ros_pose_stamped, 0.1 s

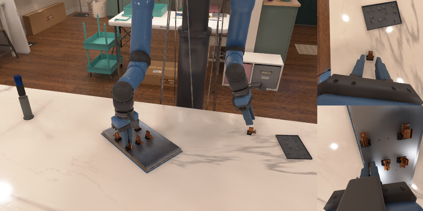R 536 -166 47, -2 1 -100, -82 58 2, 8. L 300 309 67, 9 41 -91, 98 -21 1, 32. Camera 1369 166 747, -83 -20 -52, -24 97 0
right_pose: {position: {x: 0.5363, y: -0.1662, z: 0.0465}, orientation: {x: 0.459, y: -0.888, z: -0.007, w: 0.006}}
right_gripper: {position: 0.0078}
left_pose: {position: {x: 0.3003, y: 0.3089, z: 0.0666}, orientation: {x: -0.760, y: -0.614, z: -0.169, w: 0.132}}
left_gripper: {position: 0.0324}

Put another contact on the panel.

right_pose: {position: {x: 0.5364, y: -0.1662, z: 0.0418}, orientation: {x: 0.459, y: -0.888, z: -0.007, w: 0.006}}
right_gripper: {position: 0.0050}
left_pose: {position: {x: 0.3003, y: 0.3089, z: 0.0667}, orientation: {x: -0.759, y: -0.615, z: -0.169, w: 0.131}}
